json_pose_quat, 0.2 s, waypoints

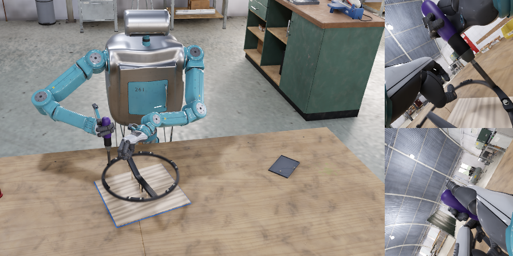R 591 -187 292, 47 78 41, 85 -53 5, 0, tips 67 95 78, 21 31 75, 5 28 63. L 629 -183 150, 48 -43 -76, -61 46 -64, 3, tips 17 -34 107, 18 -61 108, 6 -44 74. Base. Camera 1918 -287 1093, -82 24 -52, 26 97 5
{"right": {"position": [0.591, -0.187, 0.292], "rotation": [0.393, -0.465, -0.282, -0.742], "gripper": 0.000, "thumb": [0.067, 0.095, 0.078], "index": [0.021, 0.031, 0.075], "middle": [0.005, 0.028, 0.063]}, "left": {"position": [0.629, -0.183, 0.150], "rotation": [0.132, -0.414, 0.843, -0.317], "gripper": 0.003, "thumb": [0.017, -0.034, 0.107], "index": [0.018, -0.061, 0.108], "middle": [0.006, -0.044, 0.074]}, "base": [0.000, 0.000, 0.000]}

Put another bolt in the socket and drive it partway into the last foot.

{"right": {"position": [0.592, -0.187, 0.290], "rotation": [0.395, -0.464, -0.278, -0.742], "thumb": [0.064, 0.095, 0.080], "index": [0.022, 0.031, 0.066], "middle": [0.006, 0.033, 0.057]}, "left": {"position": [0.630, -0.183, 0.150], "rotation": [0.131, -0.414, 0.843, -0.317], "gripper": 0.004, "middle": [0.006, -0.044, 0.075]}}
